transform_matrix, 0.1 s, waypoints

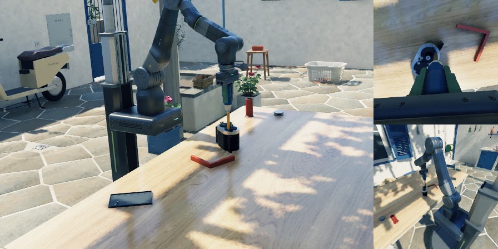R 567 -127 993, 0 0 -100, -10 -100 0, 30. Base. Camera 1391 -1759 1441, -51 81 -29, 85 52 -5
matrix: 0.995 -0.099 0.004 0.567 -0.099 -0.995 0.004 -0.127 0.004 -0.005 -1.000 0.993; gripper: 0.030
base: 0.000 0.000 0.000

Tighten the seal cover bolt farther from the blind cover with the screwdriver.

matrix: 0.995 -0.100 0.003 0.567 -0.100 -0.995 0.003 -0.127 0.003 -0.003 -1.000 0.988; gripper: 0.020
